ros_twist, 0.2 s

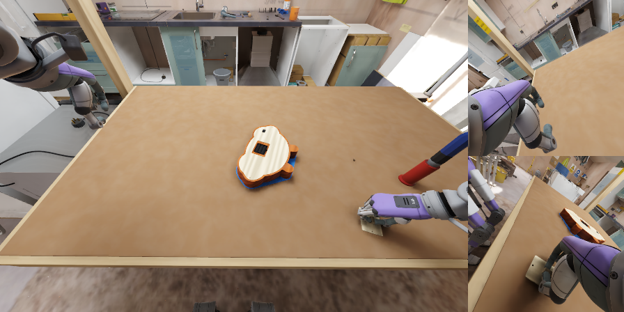R 339 -408 760, 0 0 -100, 36 93 0, 0, tips 18 35 106, 19 55 108, 6 44 67, -10 42 59. L 481 295 1031, 0 0 -100, -94 -35 0, 24, tips 16 -20 106, 17 -74 108, 7 -44 74, -10 -40 66. Base. Head 0 50. Camera 179 0 1254, 64 0 -77, 0 -100 0

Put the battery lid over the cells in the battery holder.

right_twist: {linear: {x: 0.005, y: 0.000, z: 0.041}, angular: {x: 0.00, y: 0.00, z: 0.00}}
right_gripper: {position: 0.000}
right_thumb: {thumb_x: 0.000, thumb_y: 0.000, thumb_z: 0.000}
right_index: {index_x: 0.000, index_y: 0.000, index_z: 0.000}
right_middle: {middle_x: 0.000, middle_y: 0.000, middle_z: 0.000}
right_ring: {ring_x: 0.000, ring_y: 0.000, ring_z: 0.000}
left_twist: {linear: {x: 0.000, y: 0.000, z: 0.000}, angular: {x: 0.00, y: 0.00, z: 0.00}}
left_gripper: {position: 0.023}
left_thumb: {thumb_x: 0.000, thumb_y: 0.000, thumb_z: 0.000}
left_index: {index_x: 0.000, index_y: 0.000, index_z: 0.000}
left_middle: {middle_x: 0.000, middle_y: 0.000, middle_z: 0.000}
left_ring: {ring_x: 0.000, ring_y: 0.000, ring_z: 0.000}
cmd_vel: {linear: {x: 0.000, y: 0.000}, angular: {z: 0.00}}
head: {pan: 0.00, tilt: 0.00}
